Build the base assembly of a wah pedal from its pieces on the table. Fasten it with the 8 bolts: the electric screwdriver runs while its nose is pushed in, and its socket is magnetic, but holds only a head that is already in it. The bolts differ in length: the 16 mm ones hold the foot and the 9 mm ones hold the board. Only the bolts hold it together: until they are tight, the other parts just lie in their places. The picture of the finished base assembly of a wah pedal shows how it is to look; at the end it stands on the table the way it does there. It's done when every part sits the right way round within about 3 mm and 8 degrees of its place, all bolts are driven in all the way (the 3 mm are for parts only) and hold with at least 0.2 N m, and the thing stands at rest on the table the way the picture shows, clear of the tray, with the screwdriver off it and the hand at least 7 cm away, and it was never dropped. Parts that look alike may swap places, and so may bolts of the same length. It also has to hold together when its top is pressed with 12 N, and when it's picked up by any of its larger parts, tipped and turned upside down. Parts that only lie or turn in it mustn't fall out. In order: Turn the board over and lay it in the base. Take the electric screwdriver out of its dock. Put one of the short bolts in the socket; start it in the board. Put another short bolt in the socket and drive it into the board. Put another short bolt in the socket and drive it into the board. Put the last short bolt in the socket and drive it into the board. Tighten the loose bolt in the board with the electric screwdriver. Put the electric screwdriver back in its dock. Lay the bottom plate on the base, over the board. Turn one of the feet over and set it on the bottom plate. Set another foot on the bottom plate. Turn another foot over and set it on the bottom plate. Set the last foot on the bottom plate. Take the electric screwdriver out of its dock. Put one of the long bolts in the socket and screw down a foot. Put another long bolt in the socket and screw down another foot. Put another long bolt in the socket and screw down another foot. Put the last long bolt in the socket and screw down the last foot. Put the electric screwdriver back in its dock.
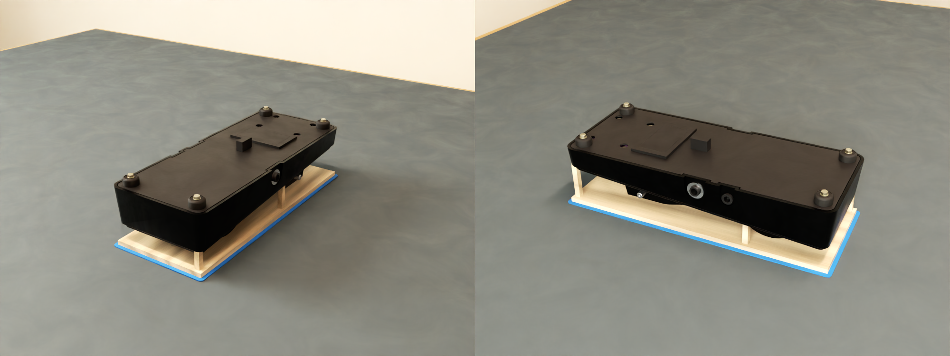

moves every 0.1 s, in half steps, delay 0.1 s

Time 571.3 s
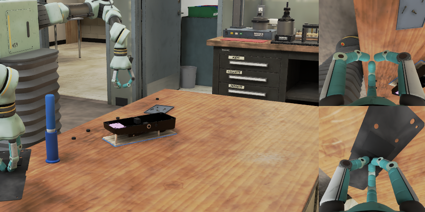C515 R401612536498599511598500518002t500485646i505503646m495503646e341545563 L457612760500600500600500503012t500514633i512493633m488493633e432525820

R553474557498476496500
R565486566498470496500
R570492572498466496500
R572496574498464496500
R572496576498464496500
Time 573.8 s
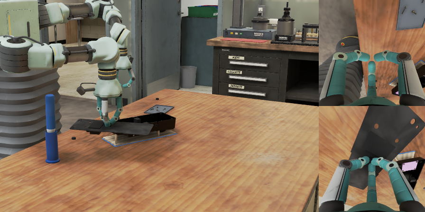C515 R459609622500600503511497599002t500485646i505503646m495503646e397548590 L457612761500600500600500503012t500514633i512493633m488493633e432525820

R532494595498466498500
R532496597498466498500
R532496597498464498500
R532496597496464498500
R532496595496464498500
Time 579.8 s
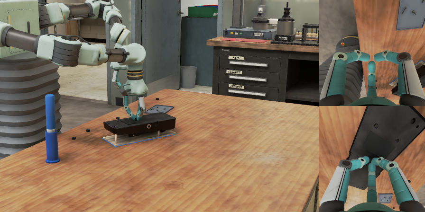C515 R478622676503600499446502584003t500484646i506503646m495503646e420552634 L457612761500600500600500503012t500514633i512493633m488493633e432525820

R494496501t500512494m514492490
R492498499i486492491
hold
R494496496t500511495
Ri487493491
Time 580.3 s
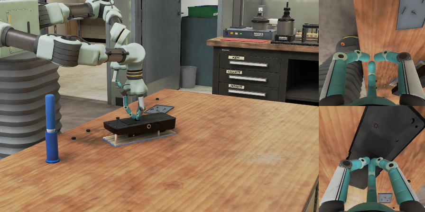C515 R478620676504600499446503584000t500489644i504501645m496501644e420552634 L457612761500600500600500503012t500514633i512493633m488493633e432525820

R499508494t500508497i486493491m514493491
R501508494t500508496i485493490m515492490
R500508496i486493490
R500508500t500506497i487493491m513492491
R498508500m512493492
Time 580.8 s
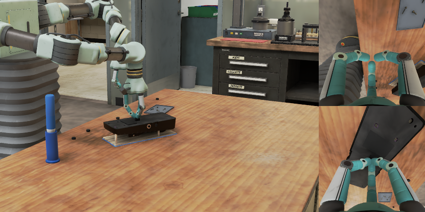C515 R478620676503600499446503584000t500490644i504502645m497502644e421552634 L457612761500600500600500503012t500514633i512493633m488493633e432525820

R496508500t500505498i488494492
Rm512494493
R494508498m511494493
hold
R496508498t500504498i489494493
R496508498502500500500
Ri490495493m510495494
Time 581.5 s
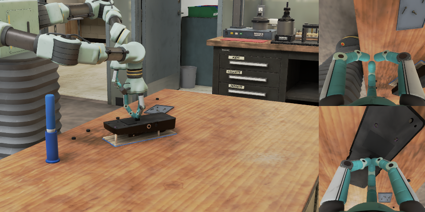C515 R478620676504600499446503584000t500490644i504502645m497501645e421552634 L457612761500600500600500503012t500514633i512493633m488493633e432525820

hold
hold
R496508498i489494493
Rt500505498i488494493m511494493
hold
Ri488494492
hold
Ri489494493
Rt500504498
Ri489495493m510495493
Rm510495494
hold
Rt500505498m511494493
Ri488494492
hold
hold
Ri489494493
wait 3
Rt500504498
hold
R496510498t500502499i492496494m507496495
R496508498t500495501i502502498m497503499
Rt500488503i513508501m486509502
R496504498t500486504i516510502m483510503
R496498498t500484505
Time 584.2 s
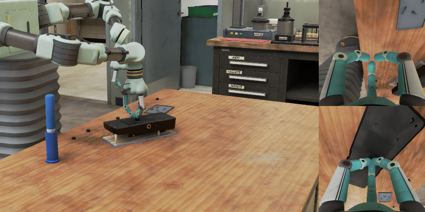C515 R478621677504600500446502584007t500488642i510505645m490506645e420552634 L457612761500600500600500503012t500514633i512493633m488493633e432525820

R496492496t500484505
R496478498t500495501m497502500
R496466498t500501500
R496464498
R496468500
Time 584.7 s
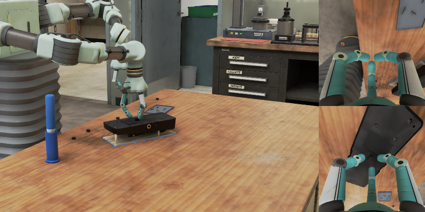C515 R478618676504600500446502584033t500474647i521512647m480512647e421550633 L457612761500600500600500503012t500514633i512493633m488493633e432525820

R496478500t500501500
hold
hold
hold
hold
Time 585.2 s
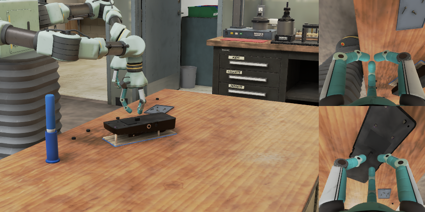C515 R478614676504600500446502584032t500476647i521512647m479512647e421548632 L457612761500600500600500503012t500514633i512493633m488493633e432525820

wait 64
R492496495 L497498494t500507500i506496500m493496500
R485496487 L495500484t500508500i507496500
R470496473 L495502465e524512474
R454496454500500502500 L493506441
R435496438 L490512423
R420492423 L487522411
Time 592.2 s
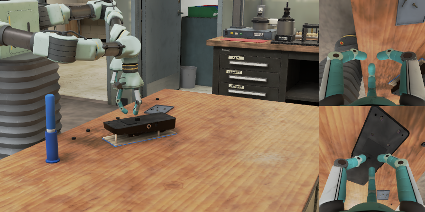C515 R471614670503600499446502584032t500476647i521512647m479512647e418548622 L457614753500600500600500503027t500522633i519489633m481489633e438527814

R409492414500500502500 L489534415
R403492410500500504500 L490548429
R403492410 L492558449
R405492412502500504500 L493568467
R409492416502500504500 L494570479
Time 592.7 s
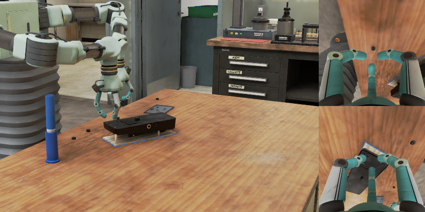C515 R452613651502600499446502584032t500476647i521512647m479512647e405548598 L455624738500600500600500503028t500522633i519489633m481489633e447532800

R418494423 L495566486
R433494436 L497554488500500498500
R452496452 L499540492
R468496469500500502500 L498524496
R483498485 L498512500
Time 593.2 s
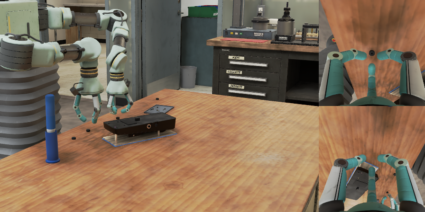C515 R438612638501600500446500584032t500476647i521512647m479512647e392547585 L455636736500600500600500503028t500522633i519489633m481489633e449540795

L498502500
hold
hold
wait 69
L498502500
L498506500
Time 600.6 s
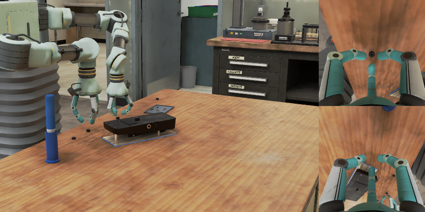C515 R438612637500600500446500584032t500476647i521512647m479512647e392547584 L455637736500600500600500503028t500522633i519489633m481489633e449541795

L498510500
L496512500
L496512500
L496512500
L498510500
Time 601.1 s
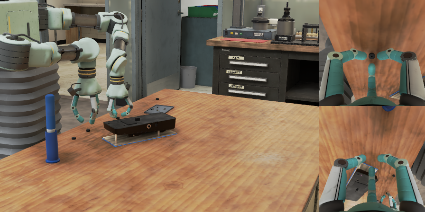C515 R438612637500600500446500584032t500476647i521512647m479512647e392547584 L455640736500600500600500503028t500522633i519489633m481489633e449543795

L500508502
L500506502
L498506502
L496506500
L496506500
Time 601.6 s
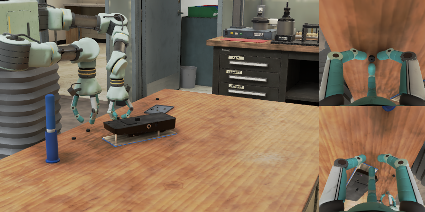C515 R438612637500600500446500584032t500476647i521512647m479512647e392547584 L455642736500600500600500503028t500522633i519489633m481489633e449544794

L498506500
L498498500
hold
hold
hold
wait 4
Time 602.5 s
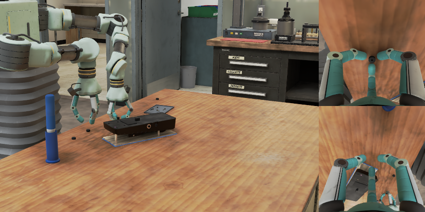C515 R438612637500600500446500584032t500476647i521512647m479512647e392547584 L455642736500600500600500503028t500522632i519489632m481489632e449544794

Lt500494500i496502500m504502500
hold
L498500502i496502500m504503500
Lt500496500i496502500m504503500
L498502502t500497500i496502500m504503500
L498504500t500497500i496502500m504502500
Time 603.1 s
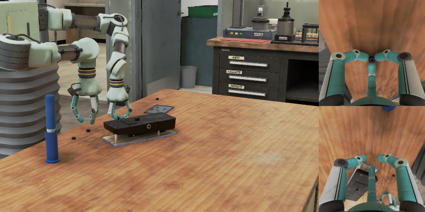C515 R438612637500600500446500584032t500476647i521512647m479512647e392547584 L455642736500600500600500503014t500515632i514492632m487492632e449545794

Lt500501500i498501500m500500501
Lt500497497i495503496m505503496
Lt500492494i488507491m512507491
L498504502t500486490i482510485m518510485
Lt500487492i484509487m517509487
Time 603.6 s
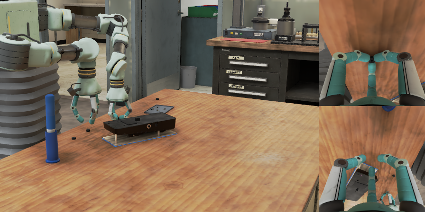C515 R438612637500600500446500584032t500476647i521512647m479512647e392547584 L455643736500600500600500503010t500513630i512493630m489494630e449545794

Lt500488493i484509488m516509488
Lt500489493
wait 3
Rt500495502i505503502m495503502
Rt500478505i519511505m480511505
Rt500460504i537521504m463521504
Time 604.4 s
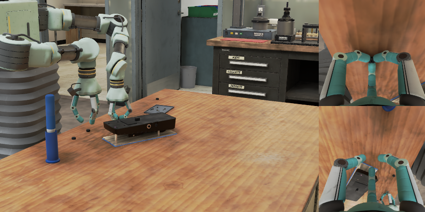C515 R438612637500600500446500584045t500469649i527515649m474515649e392547584 L455643736500600500600500503010t500513630i511493630m489494630e449545794

Rt500453499i541524499m458524499
Rt500464495i533519495m467519495
Rt500480495
Rt500492497
hold
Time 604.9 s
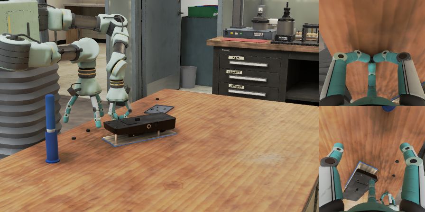C515 R438612637500600500446500584142t500419647i570540647m430540647e392547584 L455643736500600500600500503010t500513630i511493630m489494630e449545794

Rm499501499
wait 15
Lm516510488
hold
hold
hold
hold
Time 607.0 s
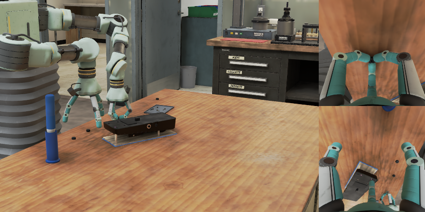C515 R438612637500600500446500584142t500418647i571541647m429541647e392547584 L455643736500600500600500503010t500513631i511493630m489494630e449545794

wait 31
Li485510489
hold
R498488500 L498492500
R498478502 L496482498i485510488
R498454500 L496458496m516509487
R496436500 L497434492
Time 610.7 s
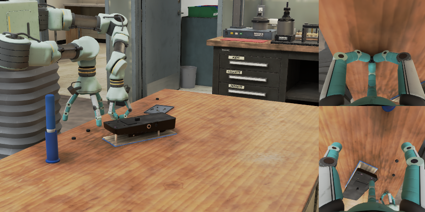C515 R438609637500600500446500584142t500418647i571541647m429541647e392545584 L455640736500600500600500503010t500513631i512494631m489494631e449543794

R498412500 L497410490
R496400502502498500500t500503500i498499500m502499500 L495394486
R500402502508490499500t500511500i491495500m510494500 L494388479494498501500i484509487m515510487
R500414504516482497500t500512500i490495500m510494500 L495392469488496503500
R502436504528472496500t500510500i491495500m510494500 L492406453474494504500
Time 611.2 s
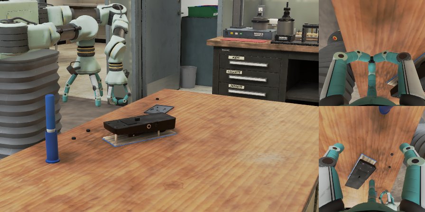C515 R438590638501600504442497581129t500427647i563536647m437536647e391534583 L454619732500600497600500504010t500513631i512494631m489494631e449530797

R503456506539462493500t500507499i491495499m509495499 L491422435464492503500
R505478508547452490500t500506500i491495500m510494500 L487438419449488506500
R505490510552446482500t500505500i491495500m510494500 L486450404439484507500
R505496510556446477500t500506500i490494500m511494500 L485456396431482510500
R507498511556446473500t500507500i491495500m510494500 L485460394427484512500
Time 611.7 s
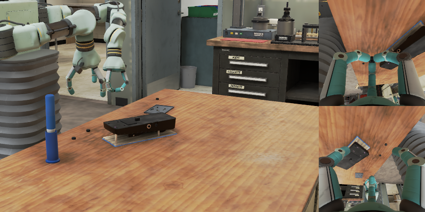C515 R439585641502593537417481553102t500437647i550529647m451528647e383540577 L452606713498592462599507512010t500513631i512494631m489494631e445532803

R507500511557448469500t500508500i491494500m510494500 L485460392427484514500e489560517
R507500513555452464500t500508500i490494498m510494496 L485462392426486516500
R505500512556456459500t500509500i490494495m510494492 L485462392426486516500
R505502512556458455500t500509500i489494490m511494487 L483464392426488518500
R505502514554462450500t500509500i489494488m510494490 L483464390426490518500
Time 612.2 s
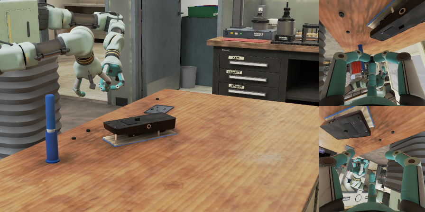C515 R441584644504568573401492513068t500450647i534520642m468518639e374553574 L449597689495559420596526514010t500513631i512494631m489494631e444546804

R507502515555466448500t500512493i490494491m510494494 L481466390428492520500e508590453
R505500514548474454500t500512490i491495495m510495498 L482470402436492519500i484509487e525544436
R503500510539480461500t500512487i492495498m506497499 L487476421449494516500e534510431
R503498510531486466500t500511491m504498499 L491478435457494512500
R501500508529488468500t500509496 L487480443461498511500e521524438
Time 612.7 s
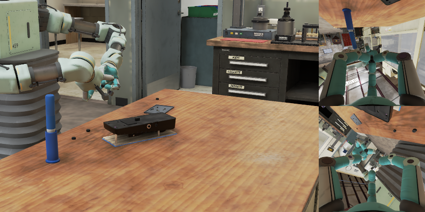C515 R443584647505539592403523495037t500469634i521512633m480512633e371566577 L447590669495519402591542503010t500513631i512494631m489495631e448555793

R501500510531490466500t500507499 L483480438459498513500
R501500512533490465500t500505500 L485480435457500512500
R503500510529492468500t500504500 L487480439461500511500m516508487
R503500508522494474500 L492484455469500509500
R501500506513498485500 L494490475
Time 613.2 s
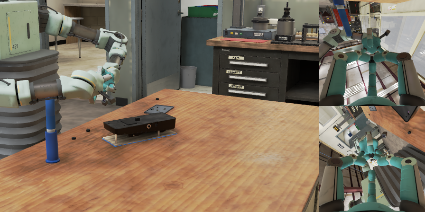C515 R444584649505517598412547497029t500477633i520511632m481511632e371576581 L444585655494490401587549490009t500513631i512494631m488495631e449566780

hold
R496496504
hold
hold
hold
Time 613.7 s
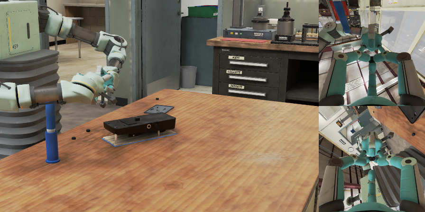C515 R444584649505514599413549498029t500478633i520511632m481511632e370577582 L444585654495487401586550489009t500513631i512494631m489495631e449568778

hold
hold
Lm516507488
hold
hold
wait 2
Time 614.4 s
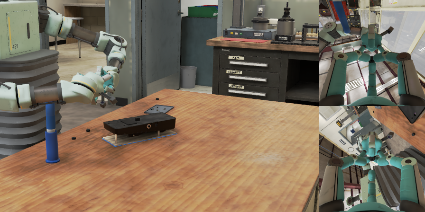C515 R444584649505514599413549498029t500478633i520511632m481511632e370577582 L444585654495487401586550489010t500513631i512494631m489495631e449568778

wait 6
R498498504
R499498508
R499500516
R500502526
R499504534
R499502534
